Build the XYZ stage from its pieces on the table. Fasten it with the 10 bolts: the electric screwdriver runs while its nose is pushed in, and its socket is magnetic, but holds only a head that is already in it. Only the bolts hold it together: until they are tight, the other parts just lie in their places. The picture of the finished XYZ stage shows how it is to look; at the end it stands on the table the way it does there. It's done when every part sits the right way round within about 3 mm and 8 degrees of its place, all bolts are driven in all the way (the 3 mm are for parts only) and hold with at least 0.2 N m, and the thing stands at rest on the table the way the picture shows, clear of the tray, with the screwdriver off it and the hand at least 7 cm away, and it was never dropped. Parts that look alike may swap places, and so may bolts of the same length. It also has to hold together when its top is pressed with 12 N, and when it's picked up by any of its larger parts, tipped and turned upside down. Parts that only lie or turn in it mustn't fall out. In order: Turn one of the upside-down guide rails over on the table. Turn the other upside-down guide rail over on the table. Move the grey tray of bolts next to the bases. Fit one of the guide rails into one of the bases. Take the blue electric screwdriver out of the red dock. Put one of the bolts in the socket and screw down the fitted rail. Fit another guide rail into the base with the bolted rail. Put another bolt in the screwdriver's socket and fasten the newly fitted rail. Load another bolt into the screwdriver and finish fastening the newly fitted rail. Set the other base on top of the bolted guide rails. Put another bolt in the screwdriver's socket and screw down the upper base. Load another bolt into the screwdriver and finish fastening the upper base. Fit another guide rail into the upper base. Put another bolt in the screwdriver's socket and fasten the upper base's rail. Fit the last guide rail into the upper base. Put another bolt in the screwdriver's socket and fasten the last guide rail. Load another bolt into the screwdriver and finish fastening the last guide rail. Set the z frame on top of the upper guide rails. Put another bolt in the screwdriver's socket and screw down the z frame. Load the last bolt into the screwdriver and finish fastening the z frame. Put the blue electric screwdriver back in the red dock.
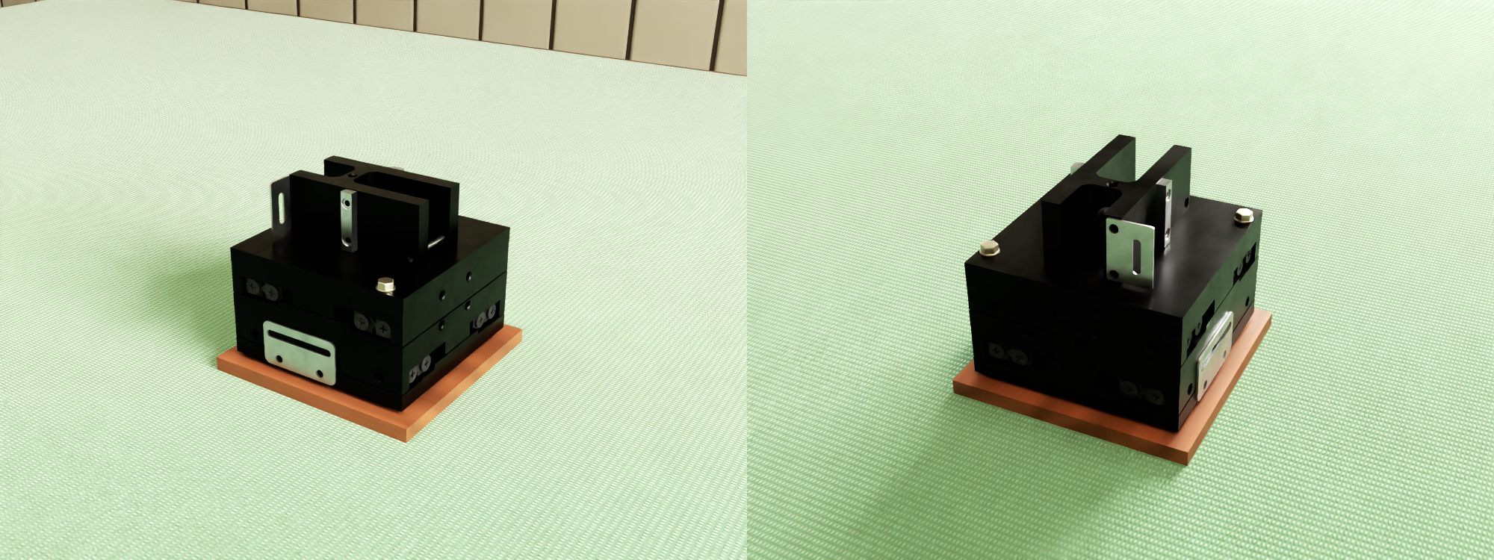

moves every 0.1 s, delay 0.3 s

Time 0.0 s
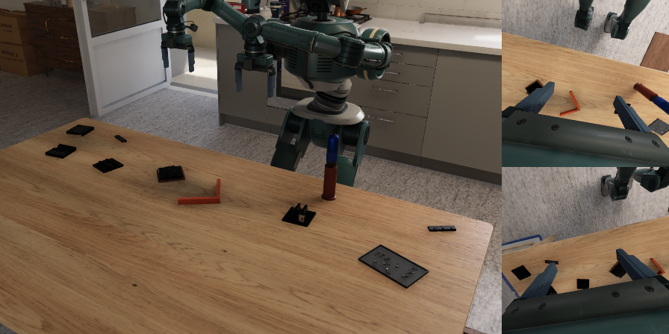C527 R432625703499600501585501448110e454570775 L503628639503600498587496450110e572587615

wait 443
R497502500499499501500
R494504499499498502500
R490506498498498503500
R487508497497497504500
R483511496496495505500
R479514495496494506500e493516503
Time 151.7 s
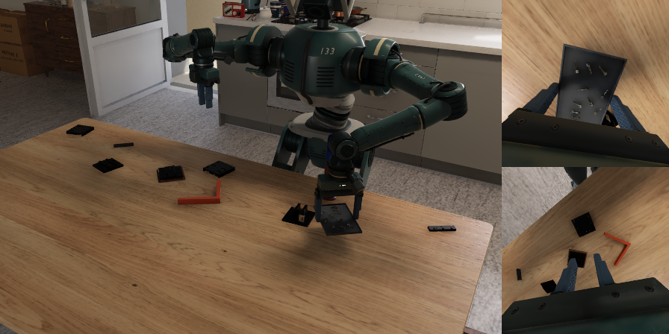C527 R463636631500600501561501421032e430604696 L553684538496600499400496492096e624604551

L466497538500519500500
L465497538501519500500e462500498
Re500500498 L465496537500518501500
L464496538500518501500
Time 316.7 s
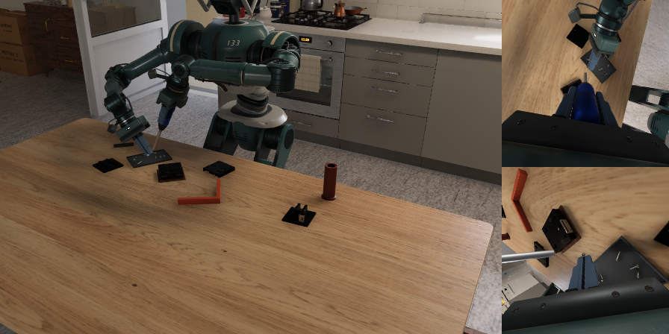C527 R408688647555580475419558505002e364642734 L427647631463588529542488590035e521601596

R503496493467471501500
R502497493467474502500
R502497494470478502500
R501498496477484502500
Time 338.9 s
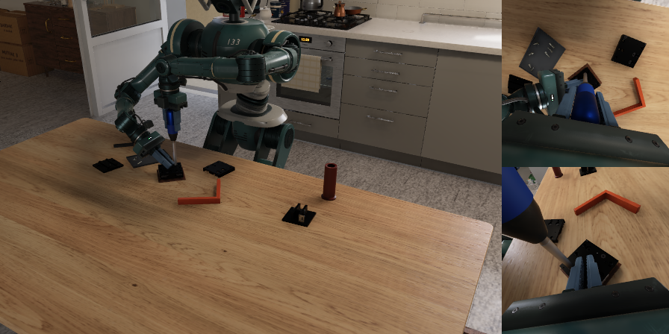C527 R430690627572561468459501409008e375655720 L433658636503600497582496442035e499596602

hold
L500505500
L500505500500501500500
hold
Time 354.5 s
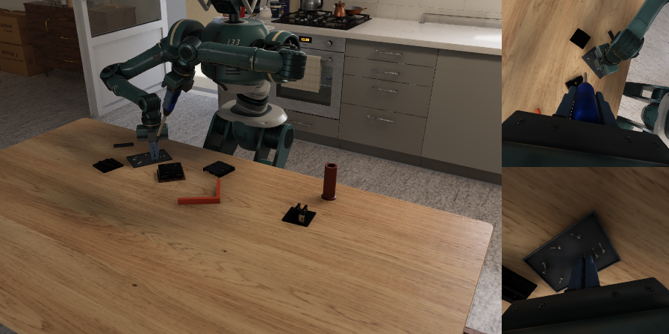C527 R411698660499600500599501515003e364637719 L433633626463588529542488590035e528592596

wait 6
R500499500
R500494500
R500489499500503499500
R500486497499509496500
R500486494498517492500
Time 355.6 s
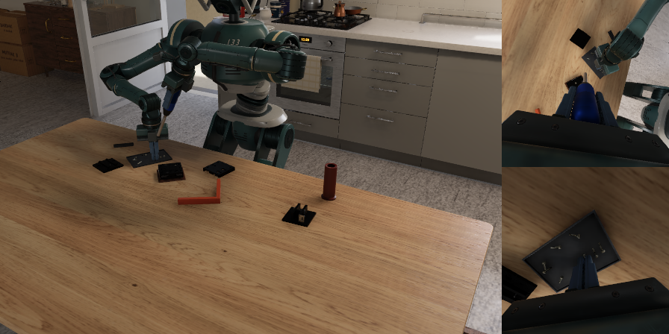C527 R411697660499600500599501515002e364637719 L433633626463588529542488590035e528592596

R501489492498527488500
R501494490498535484500 L499502501
R501496489499537482500 L496509503
R500496488502538481500 L492518506
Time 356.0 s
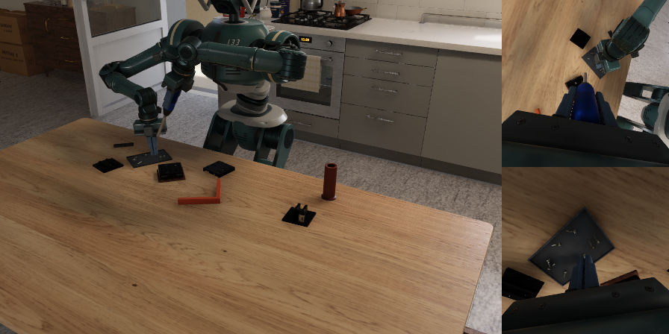C527 R412692658509600497599490491002e362636722 L433633626463588529542488590035e528592596

R500496488504537479500 L488527509
R501496489506536478500 L487530510
R501496489508536478500 L490524508
R500495489510534478500 L494514505
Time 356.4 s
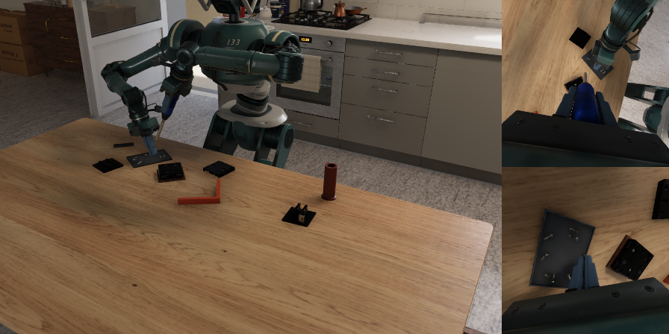C527 R412689652533594488573467441002e362638729 L430640628463588529543488590035e524595596

R500495489512533476500
R500495489514531475500 L499501501
R500495488516530474500
R500494488517528474500 L500499500
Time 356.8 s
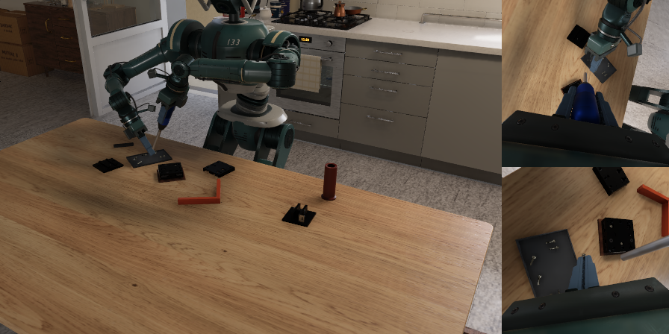C527 R411687647554582479521462410002e363640734 L427647631463588529542488590035e521598596

R500494490518525475500
R500495491517522477500
R499496493513516482500
R499498496509509488500
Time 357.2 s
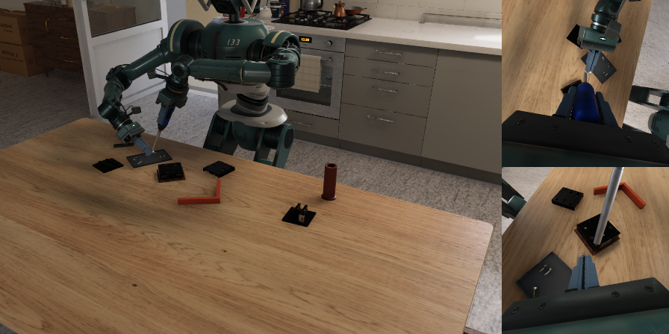C527 R410685642569566472477484404002e365643735 L426647631463588529542488590035e521598596

R500499498504504495500
hold
hold
hold
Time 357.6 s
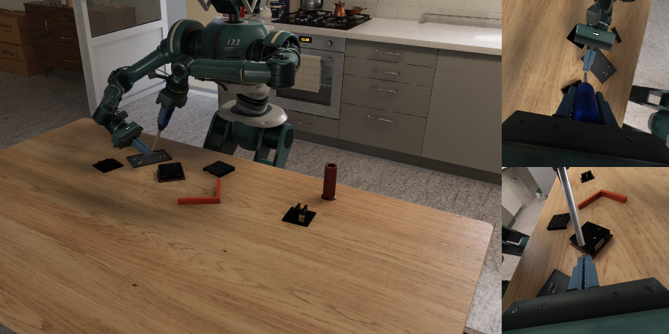C527 R410684640577554468457509410002e366645734 L426647631463588529542488590035e521598596

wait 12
L499500501
L496502503
L494505504
L495505503
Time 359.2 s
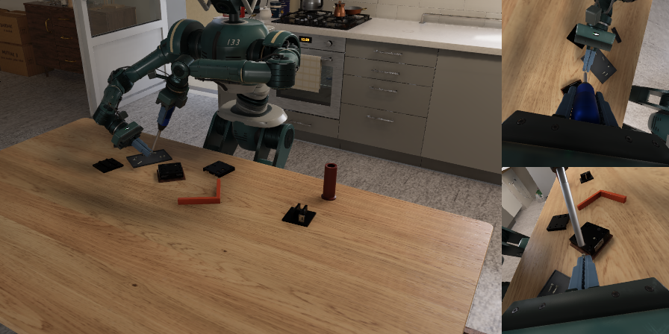C527 R410684640577555467456508410002e366645735 L426647631463588529542488590035e520598596

R500499500 L498504501
L499502501
L499502501499504501500
L499501501494515505500
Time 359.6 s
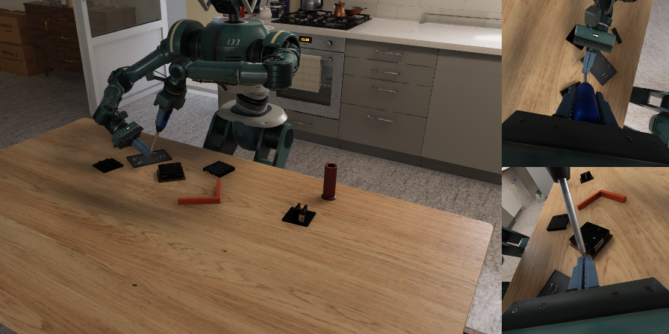C527 R410684640577555467456508410002e366645735 L424649632463588529543488590035e518599596

L500501501489525508500
L500500501487529509500
L500499501487529509500e499501500
L500500500487530509500
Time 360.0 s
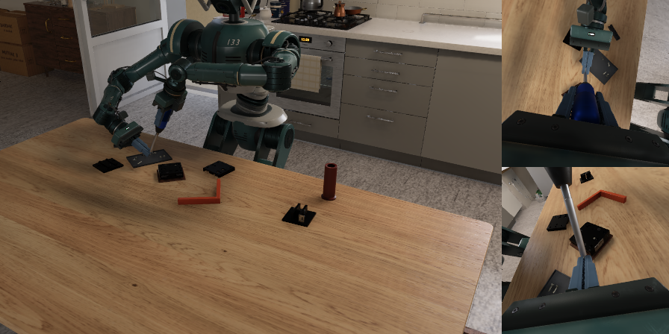C527 R410684640577555467456508410001e366645735 L424651633463588529560499580035e518600596

L501500500487530509500
L500500499487530509500
L499499500487530509500
L499499500487530509500
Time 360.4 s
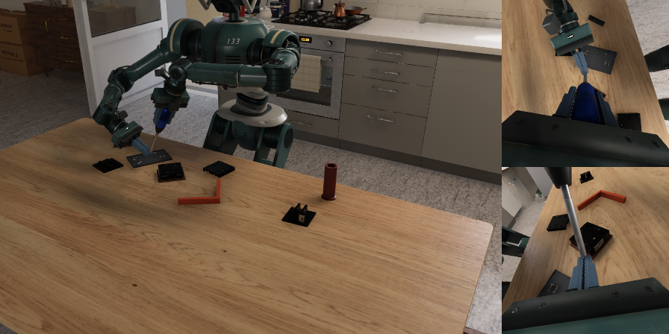C527 R410684640577555467456508410001e366645734 L424651633464589528584518551035e518601596

L500500501487530509500
L500500501487530510500
L500500501487530510500
L500500501487530509500e500500500
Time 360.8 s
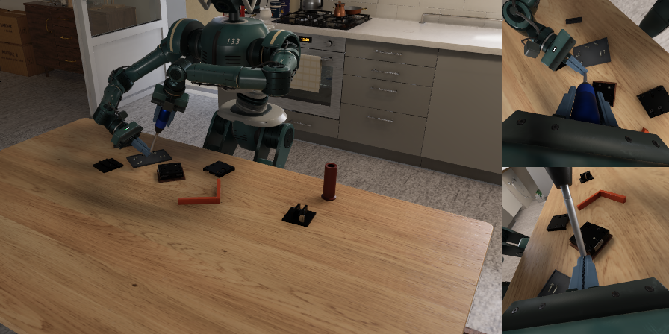C527 R410684640577555467456508410002e366645734 L424651632465590526593537500035e517604596

L500501500489526508500
L500501500493515505500
R500499500500500499500
R500499500 L499500501
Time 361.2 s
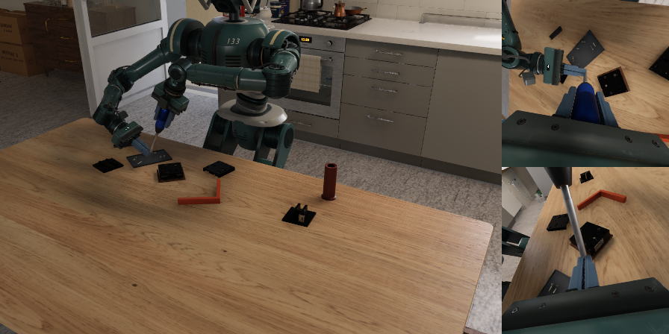C527 R410684640577555467456508410002e366645734 L425651632464590525578543455035e518604596

hold
hold
hold
hold
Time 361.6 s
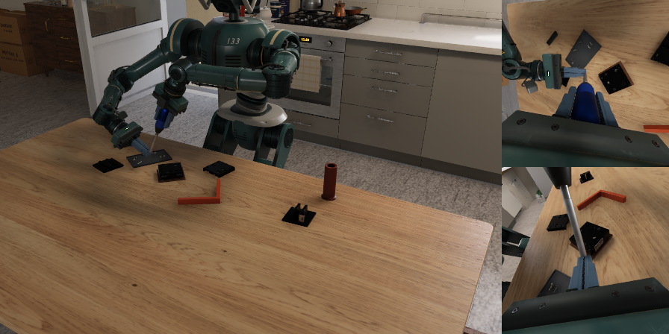C527 R410684640577555468456509411001e366645734 L424651632464590524575544451035e518604596

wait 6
R501500499500500500514 L500499500
R501500499500500500508
hold
hold
hold
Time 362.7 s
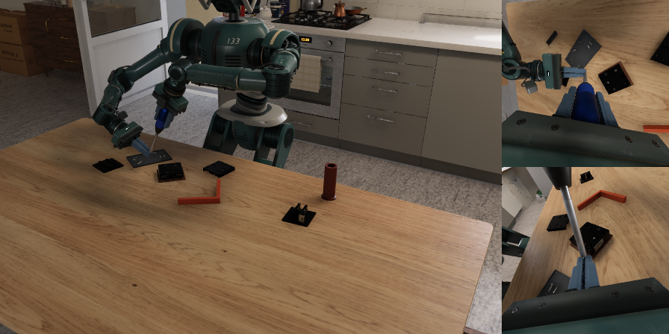C527 R410684639577554468456508410012e366645734 L424651632464590524576543451035e517604596

hold
hold
hold
hold
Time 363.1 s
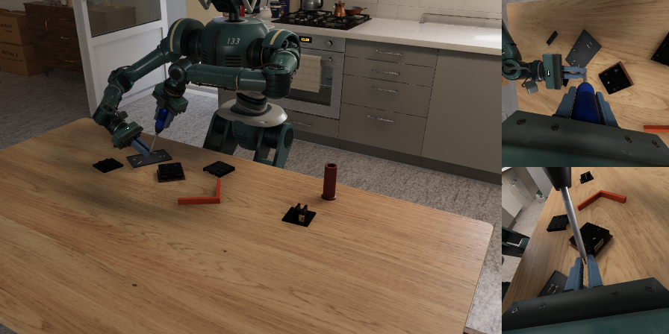C527 R410684639577554468456509410009e366645734 L424651632464590524576544451035e517604596

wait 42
R499499500 L501498500
R498498501 L502495499
R499497500 L506493496498500497500
R502496498499500501500 L510493493495500493500
R511498491499499502500 L514495490491500487500
R522501484499499503500 L518499486487500480500
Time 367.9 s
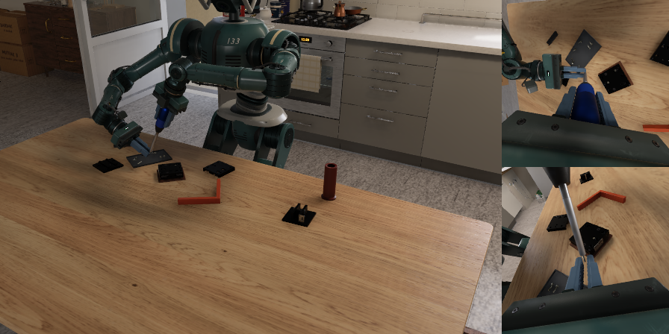C527 R409684640577555467456509410009e366645734 L426650631465591523576542451035e518603596

R531504478499499504500 L519503485485500478500
R535505474499498505500 L516506488486500480500
R534506475498498505500 L511506492491500487500
R529508479499499504500 L506505496495500493500
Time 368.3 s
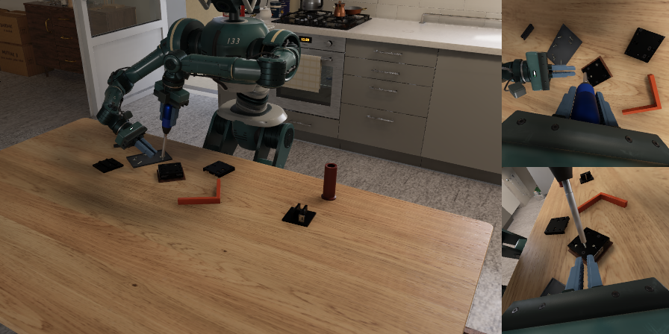C527 R418684634575557468457506410009e368646728 L433650626490599507583512446035e511595598

R520508486499500503500 L503504498
R510506493
R503504498
hold
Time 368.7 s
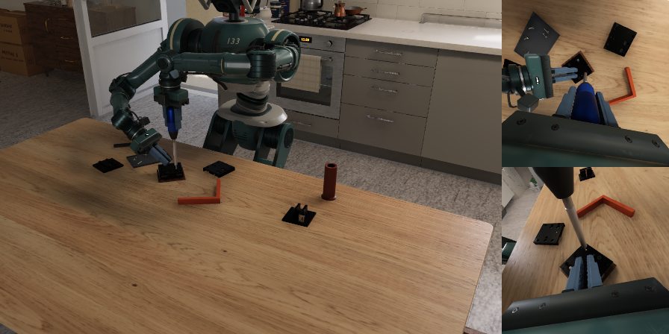C527 R430687625573561468459502409009e372649717 L436652624503600498584496446035e506593599

hold
hold
hold
hold
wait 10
